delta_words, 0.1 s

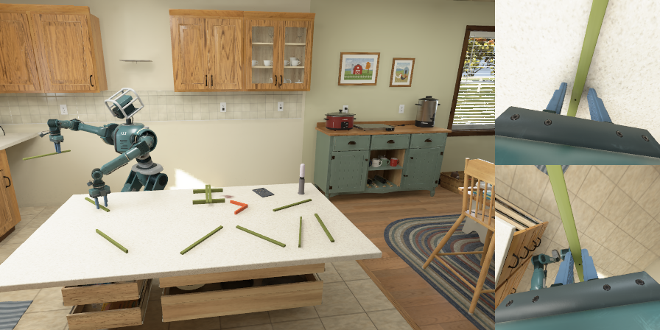R -1397 555 2209, -1 100 0, -81 -1 58, 17. L -904 792 1763, 1 100 0, 65 0 76, 40. Base. Camera 1568, 0 29 96, 100 0 0

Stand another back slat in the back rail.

R right 0 tipaway 0 close 17 L close 40 B500500500
